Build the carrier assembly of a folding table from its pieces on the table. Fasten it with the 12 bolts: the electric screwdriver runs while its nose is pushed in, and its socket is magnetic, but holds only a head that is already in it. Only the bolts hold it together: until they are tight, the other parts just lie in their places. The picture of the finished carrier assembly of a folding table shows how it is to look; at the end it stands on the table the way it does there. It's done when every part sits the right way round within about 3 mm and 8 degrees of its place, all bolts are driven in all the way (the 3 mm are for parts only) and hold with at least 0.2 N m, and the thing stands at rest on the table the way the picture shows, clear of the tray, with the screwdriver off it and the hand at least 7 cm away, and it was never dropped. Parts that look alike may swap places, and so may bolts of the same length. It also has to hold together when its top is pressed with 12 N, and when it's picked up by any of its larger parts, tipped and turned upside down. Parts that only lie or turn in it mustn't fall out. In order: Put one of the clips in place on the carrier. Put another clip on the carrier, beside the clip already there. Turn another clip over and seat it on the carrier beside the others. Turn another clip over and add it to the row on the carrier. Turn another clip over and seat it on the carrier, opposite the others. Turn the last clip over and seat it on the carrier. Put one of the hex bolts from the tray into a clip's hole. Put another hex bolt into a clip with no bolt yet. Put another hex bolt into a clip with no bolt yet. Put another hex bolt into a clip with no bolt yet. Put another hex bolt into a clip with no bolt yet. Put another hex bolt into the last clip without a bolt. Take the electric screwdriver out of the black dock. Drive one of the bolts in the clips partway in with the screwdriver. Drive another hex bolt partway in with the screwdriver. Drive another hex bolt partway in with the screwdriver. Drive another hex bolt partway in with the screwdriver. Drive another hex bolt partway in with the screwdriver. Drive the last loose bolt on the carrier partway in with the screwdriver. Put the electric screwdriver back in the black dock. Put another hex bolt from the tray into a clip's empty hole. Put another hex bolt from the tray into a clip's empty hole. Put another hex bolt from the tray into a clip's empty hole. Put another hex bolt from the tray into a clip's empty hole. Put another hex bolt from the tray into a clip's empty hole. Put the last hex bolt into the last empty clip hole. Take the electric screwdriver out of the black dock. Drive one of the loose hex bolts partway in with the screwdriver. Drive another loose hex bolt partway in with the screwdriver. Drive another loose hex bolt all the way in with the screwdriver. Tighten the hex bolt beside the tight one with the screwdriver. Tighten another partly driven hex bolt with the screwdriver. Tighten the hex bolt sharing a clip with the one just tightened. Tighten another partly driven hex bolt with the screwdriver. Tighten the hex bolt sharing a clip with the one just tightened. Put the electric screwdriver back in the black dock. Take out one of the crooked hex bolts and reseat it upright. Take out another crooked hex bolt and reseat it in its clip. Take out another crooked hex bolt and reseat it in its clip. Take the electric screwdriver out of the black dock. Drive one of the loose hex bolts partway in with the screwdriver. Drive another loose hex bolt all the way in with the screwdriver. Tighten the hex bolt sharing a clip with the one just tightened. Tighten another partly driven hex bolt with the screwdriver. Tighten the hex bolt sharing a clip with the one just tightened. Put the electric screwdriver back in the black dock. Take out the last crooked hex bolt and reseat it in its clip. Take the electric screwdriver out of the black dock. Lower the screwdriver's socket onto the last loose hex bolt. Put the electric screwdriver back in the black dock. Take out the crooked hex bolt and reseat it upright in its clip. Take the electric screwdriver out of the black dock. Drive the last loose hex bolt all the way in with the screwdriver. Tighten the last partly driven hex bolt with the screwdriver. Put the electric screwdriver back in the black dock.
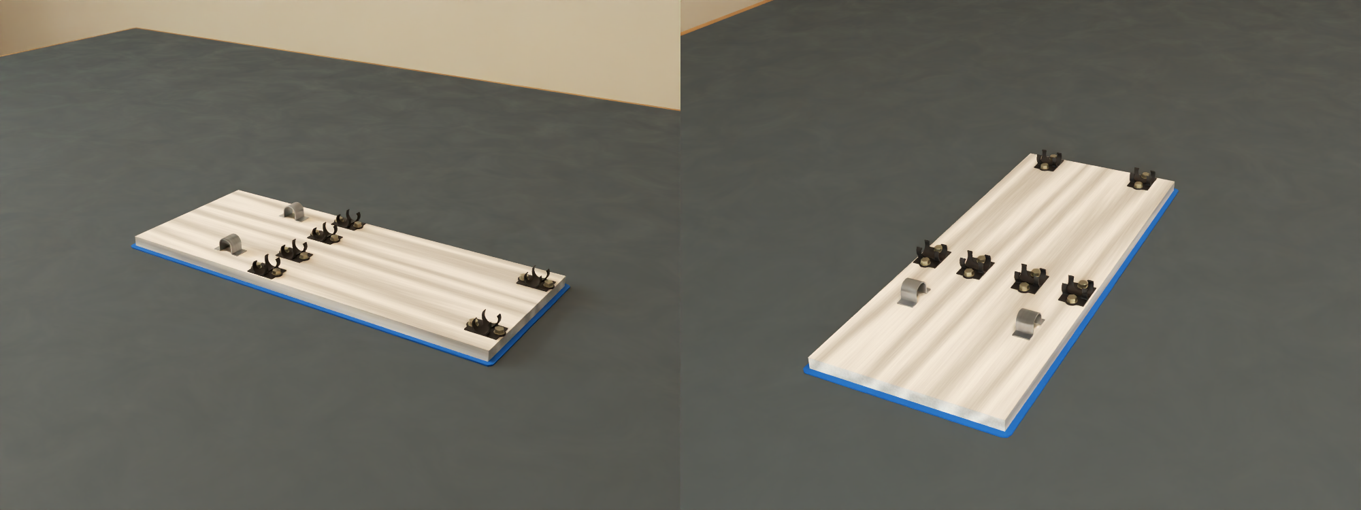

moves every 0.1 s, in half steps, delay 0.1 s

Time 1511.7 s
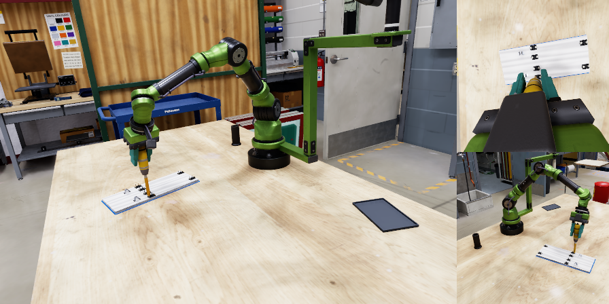C520 R420586484472590534576499565034e500508500

hold
hold
hold
hold
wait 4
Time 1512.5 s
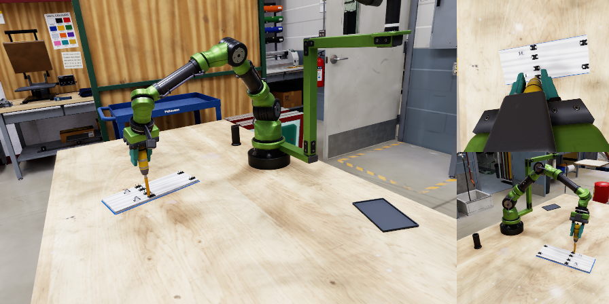C520 R420586484472590534576499565034e500508500

hold
R502504499
R501502502
R500502503
hold
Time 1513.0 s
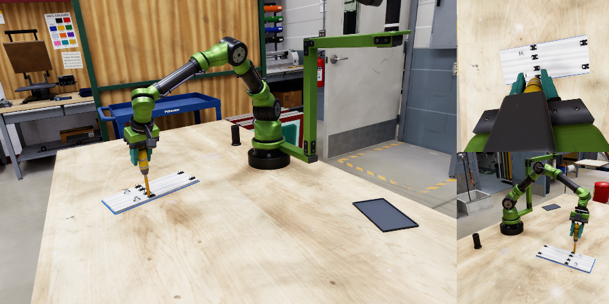C520 R420586485472590534576499565034e500508500

R500500500
hold
R502496499
R502494499
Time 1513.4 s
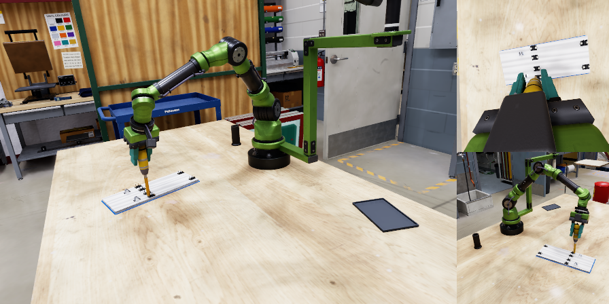C520 R420586485472590534576499565034e500508500

R500492500
R500492500
R500492500
R500494500
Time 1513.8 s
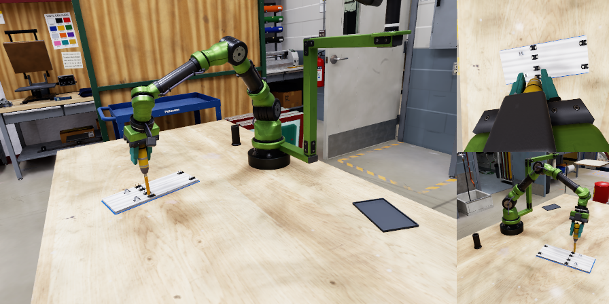C520 R420585485472590533576499565034e500507501

R500492500
R500488500
R495490494
R490494483
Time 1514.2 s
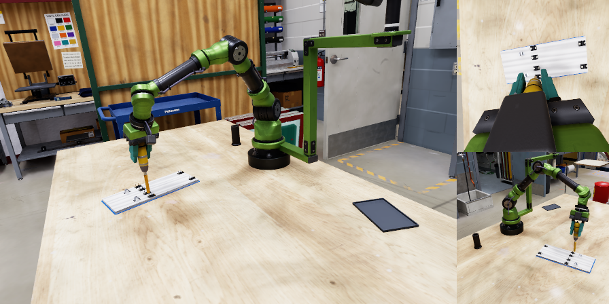C520 R419583484472590533576500565034e500507501

R488500477500502497500
R489502478
R492500486
hold
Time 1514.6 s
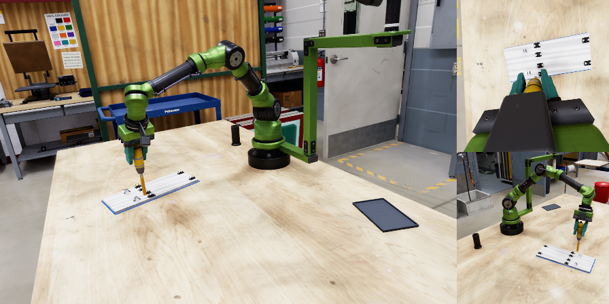C520 R417583480474590534577498564034e497511498

hold
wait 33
R501500502
R506500505
R516498515
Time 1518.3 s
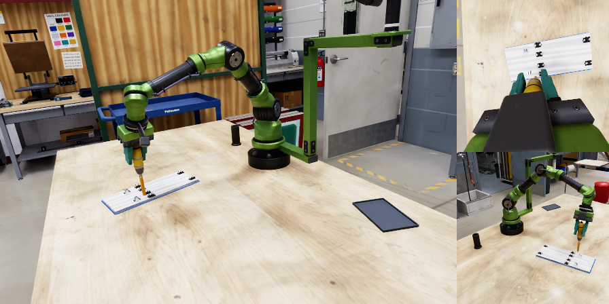C520 R418583481474590534577498564034e498510499

R529498526
R540498538
R548498546
R554500550
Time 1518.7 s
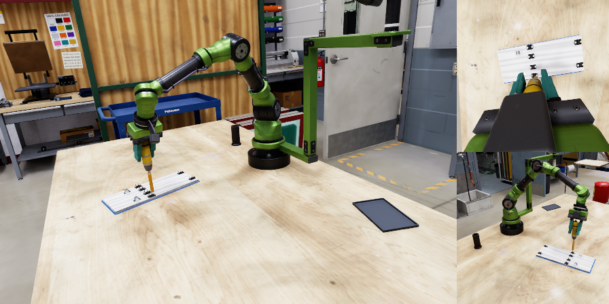C520 R425583488473590534577499564034e505503504

R555500552
R555500552
R553498553
R554498550
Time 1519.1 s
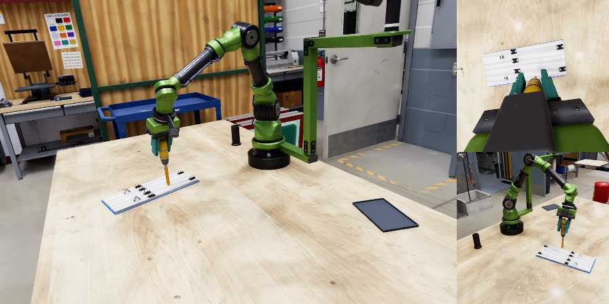C520 R437583499473590533577499564034e513495514

R551498547
R544500540
R533500533
R521500522
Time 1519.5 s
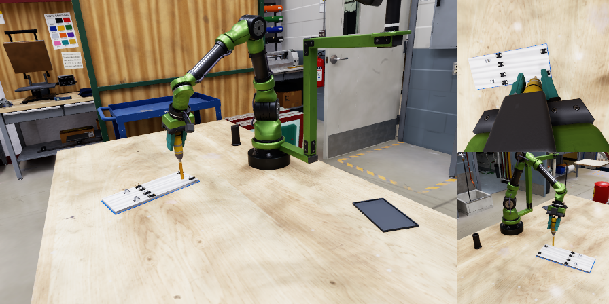C520 R446583508473590534577499564034e518491524

R511498512
hold
hold
hold
hold
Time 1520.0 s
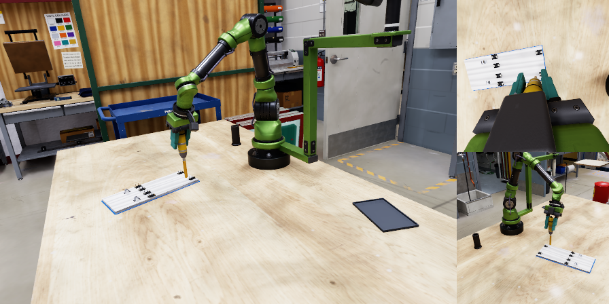C520 R448583510474590534577499564034e519490525

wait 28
R501500502
hold
R502500503
R502500503
R502500503
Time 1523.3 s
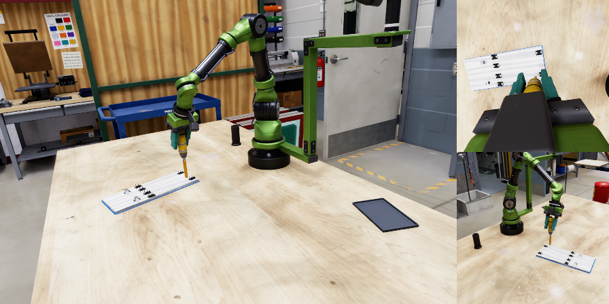C520 R448583510474590534577499564034e519490526

R502500503
R504500505
R504500505
R502500503
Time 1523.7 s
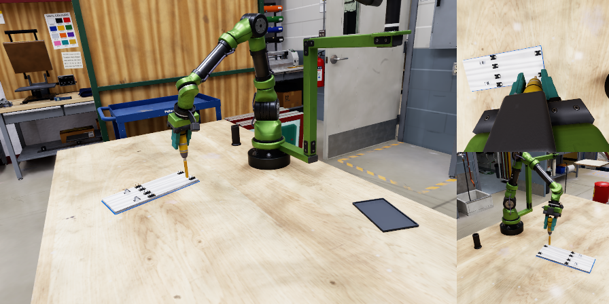C520 R449584511474590534577499564034e520490526

R502500503
R502500503
R502500503
R502500503
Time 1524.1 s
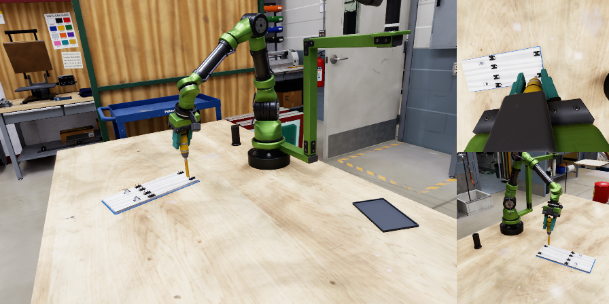C520 R449584512474590534577499564034e520490527

R502500503
R502502503
R502502503
R504500505
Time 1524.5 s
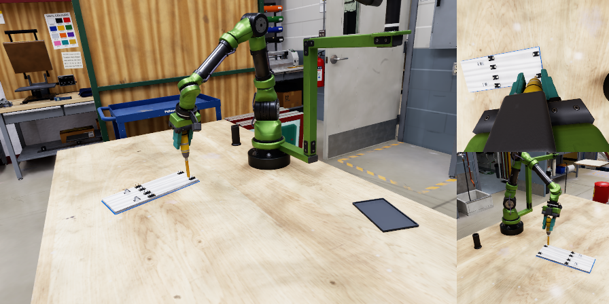C520 R450584513473590534577499564034e520489528

R504500505
R502500503
R502500503
hold
